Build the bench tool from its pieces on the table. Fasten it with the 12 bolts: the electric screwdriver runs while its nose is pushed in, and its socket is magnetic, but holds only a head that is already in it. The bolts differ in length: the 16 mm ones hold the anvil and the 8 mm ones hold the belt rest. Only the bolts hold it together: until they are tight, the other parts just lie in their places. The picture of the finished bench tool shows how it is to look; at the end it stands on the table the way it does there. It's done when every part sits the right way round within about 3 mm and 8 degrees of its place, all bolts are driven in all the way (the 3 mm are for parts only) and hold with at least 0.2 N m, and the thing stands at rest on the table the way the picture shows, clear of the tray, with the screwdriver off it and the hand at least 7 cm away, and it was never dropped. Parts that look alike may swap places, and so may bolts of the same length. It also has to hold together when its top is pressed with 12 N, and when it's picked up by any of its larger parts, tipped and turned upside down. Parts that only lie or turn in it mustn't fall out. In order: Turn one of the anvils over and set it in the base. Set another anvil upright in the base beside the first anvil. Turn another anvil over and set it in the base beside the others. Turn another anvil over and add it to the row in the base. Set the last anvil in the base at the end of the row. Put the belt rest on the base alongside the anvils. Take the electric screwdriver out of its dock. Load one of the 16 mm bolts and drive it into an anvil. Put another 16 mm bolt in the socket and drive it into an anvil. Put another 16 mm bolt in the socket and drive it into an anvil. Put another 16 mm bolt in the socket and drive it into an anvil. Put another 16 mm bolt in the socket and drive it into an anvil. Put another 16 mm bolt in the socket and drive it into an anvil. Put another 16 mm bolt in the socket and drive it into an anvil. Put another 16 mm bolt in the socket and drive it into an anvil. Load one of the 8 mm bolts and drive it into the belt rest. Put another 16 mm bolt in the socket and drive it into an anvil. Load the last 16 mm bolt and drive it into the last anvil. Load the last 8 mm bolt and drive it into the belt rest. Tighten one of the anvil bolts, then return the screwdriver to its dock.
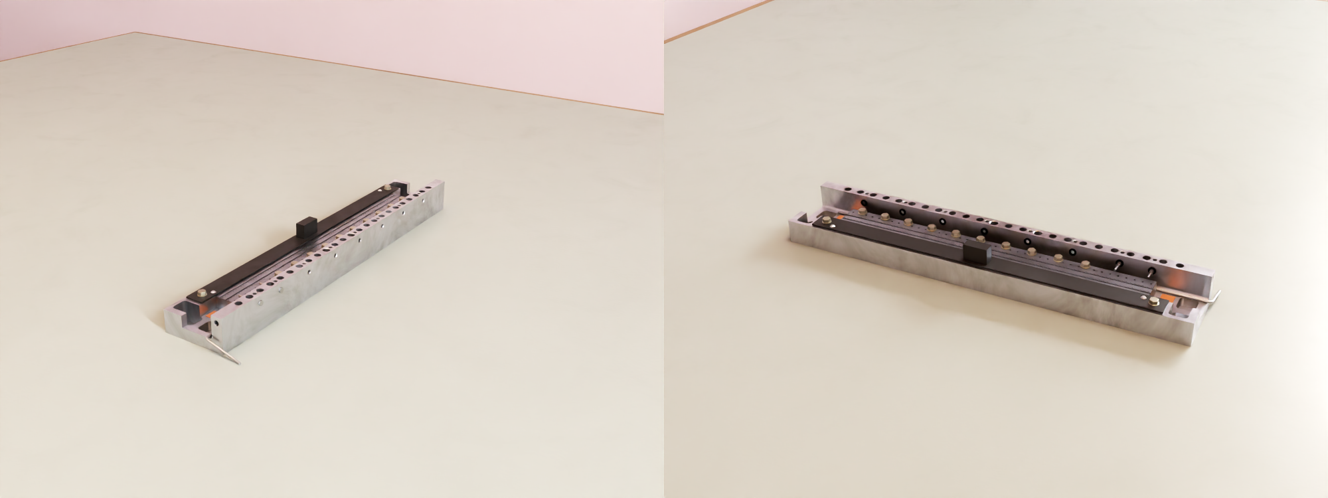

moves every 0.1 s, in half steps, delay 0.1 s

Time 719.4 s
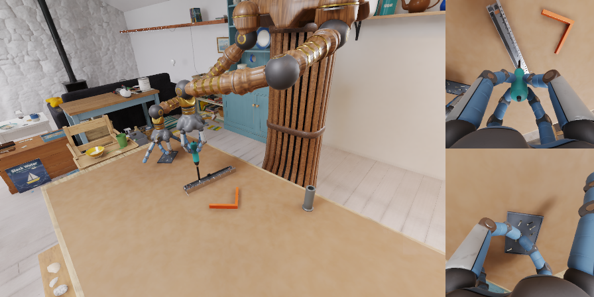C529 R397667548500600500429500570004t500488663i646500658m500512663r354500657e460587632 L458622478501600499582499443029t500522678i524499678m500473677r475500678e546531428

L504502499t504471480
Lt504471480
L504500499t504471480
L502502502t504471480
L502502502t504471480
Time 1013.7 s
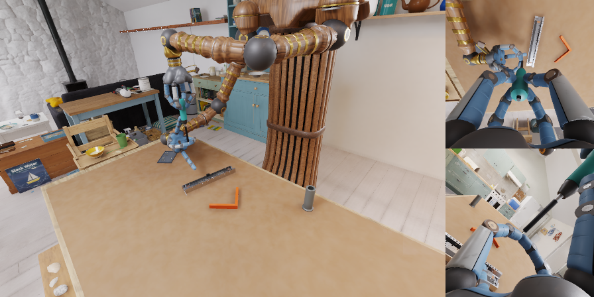C529 R447627498562477425422499437000t500492663i640500662m501508663r359500662e487613607 L446575501500600500599500489029t500524678i523500679m500476678r474500677e531517442

Lt502469480
Lt502469480
Lt502469480
Lt502469480r540498472
Lt502469480
Lt502469480
Lt502469480
Lt502469480
Lt502469480
Lt502469480
Lt502469480
Rm499498498 Lt502469480
Lt502469480
Lt502469480
Lt502469480
Lt502469480
Lt502469480
Lt502469480
Rm500498499 Lt502469480
Lt502469480
Rm500499499 Lt502469480
Rt500501500m500500499 Lt502469480
Rt500499500m500501500 Lt502469480
Rt500498500m500502500 Lt502469480
Rt500497500m500503500 Lt502469480
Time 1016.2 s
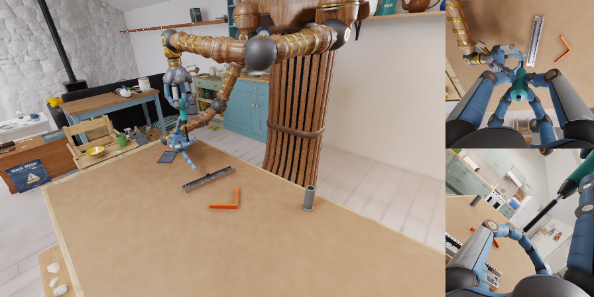C529 R447627498562477425422499437000t500492663i640500662m500508663r359500662e487613607 L446575501500600500599500489029t500524678i523500679m500476678r474500677e531517442

Rt500497500m500503500 Lt502469480
Rr499500499 Lt502469480
Ri503500497r497500498 Lt502469480
R503498503i504500496r496500497 Lt502469479
R498500509i504500496r497500497 Lt502469479
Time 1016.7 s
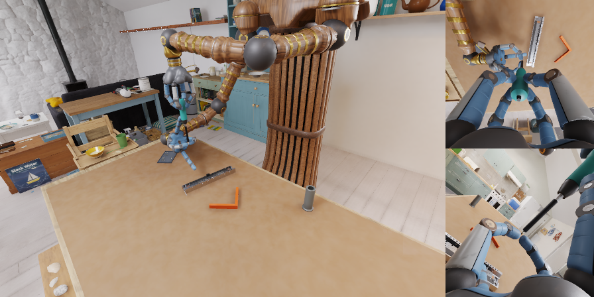C529 R447627498562477425422499437003t500489663i641500661m500511663r357500660e487613607 L446575501500600500599500489029t500524678i523500679m500476678r474500677e531517442

R494504511i503500497r498500498 Lt502469479
R493504514i502500498r498500498 Lt502469480
R488504521r497500497 Lt502469480
R478502531r495500496 Lt502469479
R475506536507500494500e472484514 L507502496500504500500t502469479
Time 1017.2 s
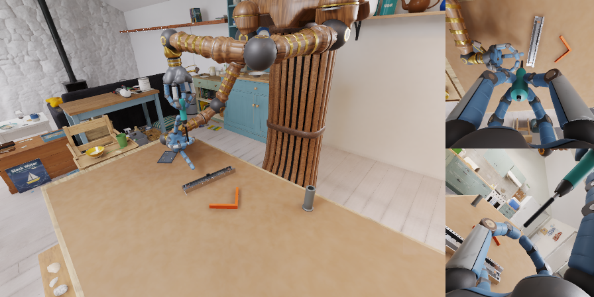C529 R444628502562477425422499437003t500489663i645500657m500511663r357500661e486613608 L446575501500600500599500489029t500524678i523500679m500476678r474500677e531517442

R484514540521496485500r497500497 L516516490500510500500t502469479
R498522537535492474500 L527532484502516502500t502469479
R512526526546490468500 L536546478504524501500t502469479
R520526516550492467500e503498526 L545556472504532499500t502469479e534536466
R521524514548494467500 L551564469504536499500t502469479
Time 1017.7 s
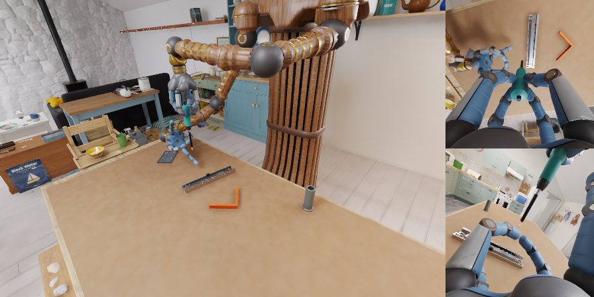C529 R442634511562487423429533438003t500489663i645500657m500511663r354500657e485611613 L451584498499600502596501473029t500524678i523500679m499476678r474500677e536522437

R517520515541496471500 L551568469504536501500t502469479
R517516513534496476500 L551572469504534499500t502469479e546544466
R514512509527498482500 L545568470504528499500t502469479
R509508506520498488500 L537564474502518500500t502469479
R507504505512498491500 L531558481502510500500t502469479e528532486
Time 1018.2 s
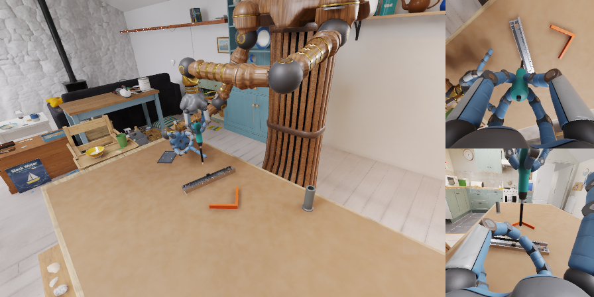C529 R445640514562499422443568453003t500489663i645500657m500511663r354500657e489612619 L464603489500600506584503446029t500524678i523500679m499476678r474500677e549534427

R505502503 L524546487t502469479m501546464
L519536492t502469479
L513530495t502469479
L507528496t502469479
L504528499t502469479
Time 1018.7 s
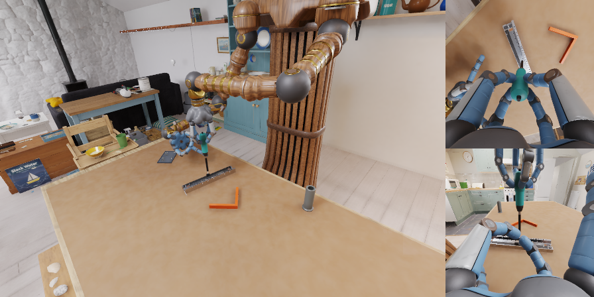C529 R446641514563500422445571456003t500489663i645500657m500511663r354500657e489612619 L468616487501600506582503443029t500524678i523500679m500476678r474500677e555541424

L502522502t502469479
L502516502t502469479e497504503
L504508501t502469479
Lt502469479
Lt502469479
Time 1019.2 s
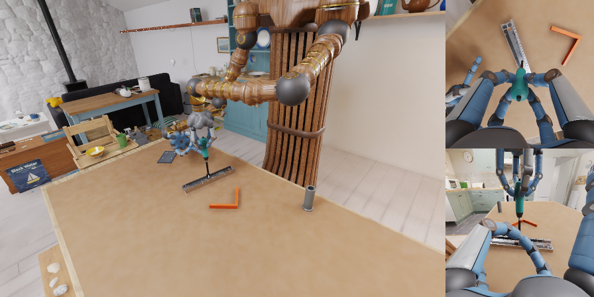C529 R446641514563500422445571455003t500489663i645500657m500511663r354500657e489612620 L468621487501600506582503443029t500524678i523500679m500476678r474500677e555544425

Lt502469479
Lt502469479
Lt502469479
Lt502469479
Lt502469479m500546464
Lt502469479
Lt502469479
Lt502469479
Lt502469479
Lt502469479
Lt502469479
Lt502469479
Lt502469479
Lt502469479
Lt502469479
Lt502469479
Lt502469479
Lt502469479
Lt502469479
Lt502469480r540498473
Lt502469480
Lt502469479
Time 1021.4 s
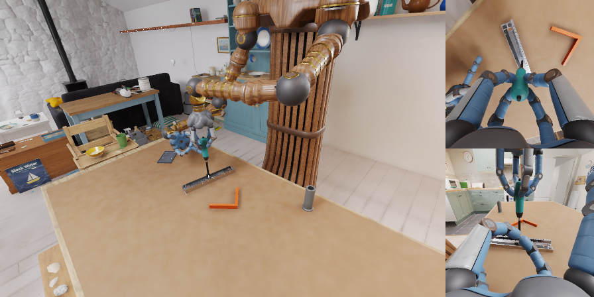C529 R446641514563500422445571455003t500489663i645500657m500511663r354500657e489612620 L468621487501600506582503443029t500524678i523500679m500476678r474500677e555544425

Lt502469479
Lt502469479
Lt502469479
Lt502469479
Lt502469479
Lt502469479m501546464
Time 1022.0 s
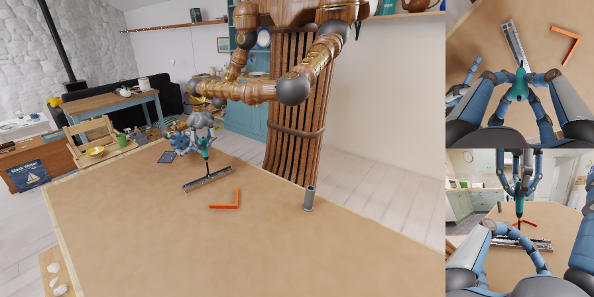C529 R446641514563500422445571455003t500489663i645500657m500511663r354500657e489612620 L468621487501600506582503443029t500524678i523499678m499476678r474500677e555544425

Lt502469479r540497472
Lt502469479
Lt502469479
Lt502469479
Lt502469479
L504500499498500502500t502469479
L504504499t502469480
L506504501t502469480
L506502501t502469480
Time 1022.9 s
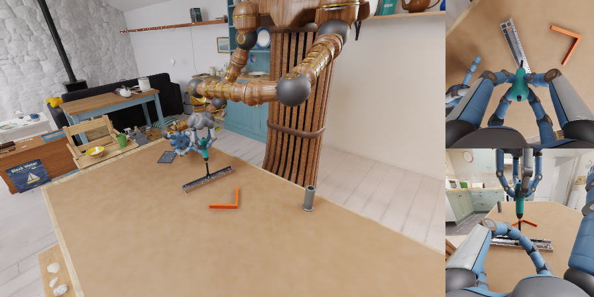C529 R446641514563500422445571455003t500489663i645500657m500511663r354500657e489612620 L469622487500600505582503443029t500524678i523500679m499476678r474500677e555544425

L504502499498500502500t502469480
L502502500t502469480
L502500500t502469480
L502500500t502469480
L504502501t502469480
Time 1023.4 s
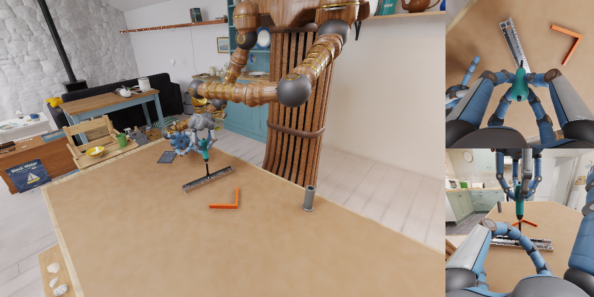C529 R446641514563500422445571455003t500489663i645500657m500511663r354500657e489612620 L469623486499600505582503443029t500524678i523500678m499476678r474500677e556545425

L504502501t502469480i460500472
L504504499t502469480
Lt502469480
Lt502469480
Lt502469480
Lt502469480
Lt502469480
Lt502469480
Lt502469480
Lt502469480
Lt502469480
Lt502469480
Lt502469480
Lt502469480
Lt502469480
Lt502469480
Lt502469480
Lt502469480
Lt502469480
Lt502469480
Lt502469480
Lt502469480
Lt502469480
Lt502469479
Lt502469479
Lt502469480
Lt502469480
Lt502469480
Lt502469479
Lt502469479
Lt502469480
Lt502469480
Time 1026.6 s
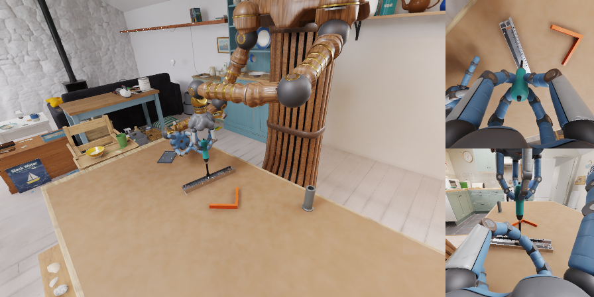C529 R446641514563500422445571455003t500489663i645500657m500511663r354500657e489612620 L469624487499600505582504443029t500524678i523499678m499476678r474500677e556546425

Lt502469480
Lt502469480
Lt502469480
Lt502469480
Lt502469480
L504500501t502469480
L504498501t502469480
L502496500t502469480
L502494500t502469480
L504492501t502469480
Lt502469480
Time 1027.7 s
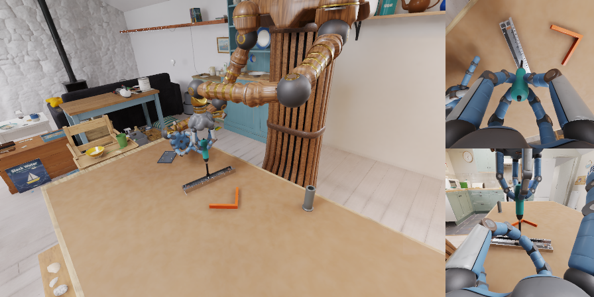C529 R446641514563500422445571455003t500489663i645500657m500511663r354500657e489612620 L469623487499600505582503443029t500524678i523500679m499476678r474500677e556545425

Lt502469480
L504498501t502469480
L504500501t502469480
L504500499t502469480
L504500499t502469480
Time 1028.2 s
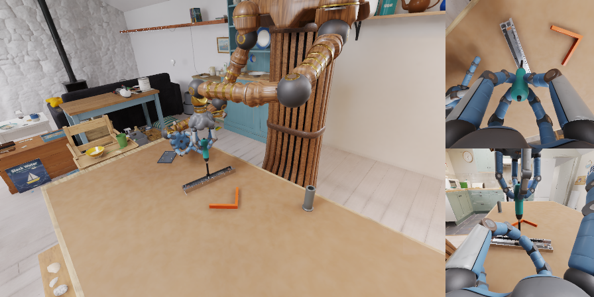C529 R446641514563500422445571455003t500489663i645500657m500511663r354500657e489612620 L469623487499600505582503443029t500524678i523500679m499476678r474500677e556545425

L504500499t502469480i461501473
L502500500t502469480
Lt502469480
Lt502469480
Lt502469480
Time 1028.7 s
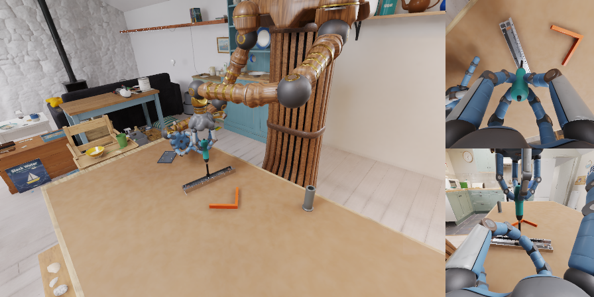C529 R446641514563500422445571455003t500489663i645500657m500511663r354500657e489612620 L469624487499600505582503443029t500524678i523500679m500476678r474500677e556546425

Lt502469480
Lt502469480
Rt500499501i500500501m500501501 Lt502469480i461500473
Rt500485510i495500505m500515510r506500505 Lt502469480
Rt500458519i482500513m500545520r517500513 Lt502469480
Rt500432518i471500518m500574518r529500518 Lt502469480
Rt500425506i471500516m500576506r530500516 Lt502469480
Rt500444497i480500510m500557496 Lt502469480
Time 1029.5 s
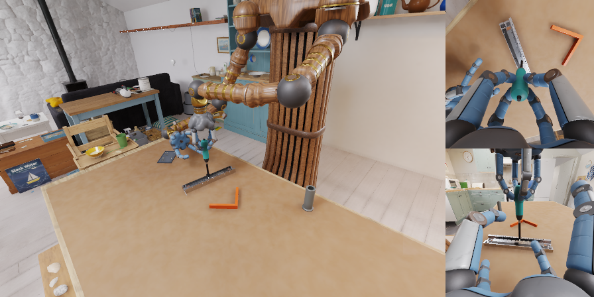C529 R446641514563500422445571455115t500433685i624500672m500567685r376500673e489612620 L469624487499600505582503443029t500524678i523500679m500476678r474500677e556546425

Rt500470494i490500504 Lt502469480
Lt502469480
Lt502469480
Lt502469480
Lt502469480
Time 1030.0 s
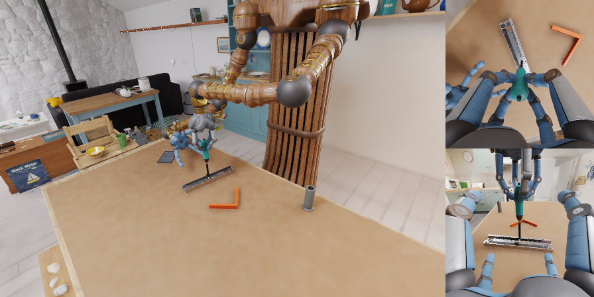C529 R446641514563500422445571455196t500390679i610500679m500609679r390500678e489612620 L469624487499600505582503443029t500524678i523500679m500476678r474500677e556546425

Lt502469480
Lt502469480
Lt502469480
Lt502469480
Lt502469480
Rt500503500i497500500m500498499r503500500 Lt502469480
R506498499t500502501i497500501m500498500r503500501 Lt502469480
R507498496t500502501r503500501 Lt502469480
R509498492t500502501i498500501m500499501r502500501 Lt502469480
R510496490t500502500e494496499 Lt502469480
R514496487 Lt502469480
R516498486 Lt502469479
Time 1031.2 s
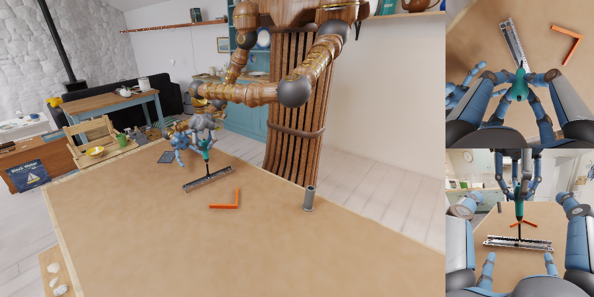C529 R447641513563500422445571455195t500393680i606500680m500607679r393500679e489612619 L469624487499600505582503443029t500524678i523500679m500476678r474500677e556546425

R517498484 Lt502469479
R519496484 Lt502469479
R519498484 Lt502469479
R517498484 Lt502469479r540498471
R515498485 Lt502469479
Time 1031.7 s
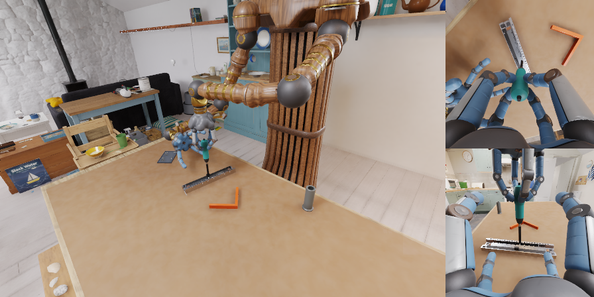C529 R451641508563500422445571455193t500394679i606500680m500607680r394500680e492614618 L469624487499600505582503443029t500524678i523500679m500476678r474500677e556546425

R517498484 Lt502469479
R517498484 Lt502469479
R517498484 Lt502469479m501546463
R515498485 Lt502469479
R517498484e497498497 Lt502469479
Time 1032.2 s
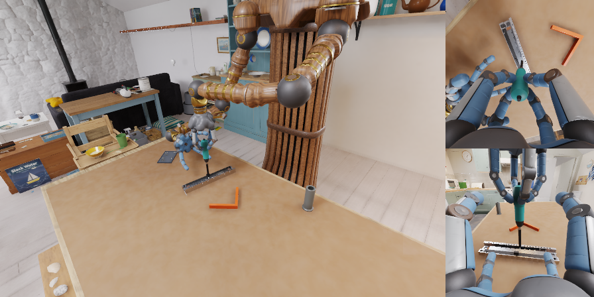C529 R454641504563500422445571455193t500394679i606500680m500607680r394500680e494615616 L469624487499600505582503443029t500524678i523500679m500476678r474500677e556546425

R517498484 Lt502469479
R517498484 Lt502469479
R517498482 Lt502469479
R517498482 Lt502469479
R519498482 Lt502469479
